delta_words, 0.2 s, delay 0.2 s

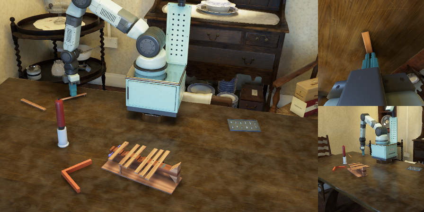R -415 1046 1848, 0 100 1, -53 -1 85, 5. Camera 1072, 2 51 86, 100 -4 0

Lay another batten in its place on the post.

R right 3 down 4 near 4 tipaway 0 open 2
